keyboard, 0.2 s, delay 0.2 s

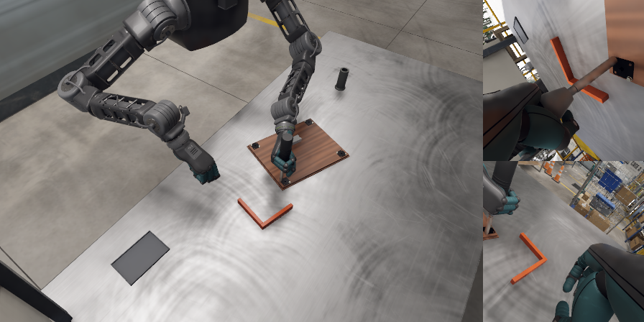R -110 789 605, 0 100 0, 83 0 -56, 7, tips 17 31 106, 18 62 108, 7 44 75, -10 40 66. L 174 840 659, 57 23 -78, 81 -29 51, 0, tips 36 -65 101, 19 -35 72, 6 -34 71, -9 -30 67. Base. Camera 962, 0 76 65, 100 0 0

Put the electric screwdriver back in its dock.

R> x1 L> a8 r6 w3 k1 l4
